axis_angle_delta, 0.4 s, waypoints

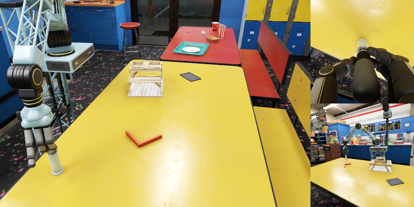R 305 -667 145, 2 -1 -100, 36 -93 2, 23, tips 0 -22 175, 30 18 177, 0 25 177, -30 105 172. Base. Camera 826 -1326 729, -12 86 -49, 99 14 -1

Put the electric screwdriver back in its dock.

position: 0.1 0.0 -0.2; rotation: -0.21 -0.97 0.10 0.1; gripper: 0.9; thumb: 0.0 2.2 -0.9; index: 0.0 -1.8 -0.7; middle: 0.0 -2.1 -0.8; ring: 0.0 0.2 -0.2
base: 0.0 0.0 0.0
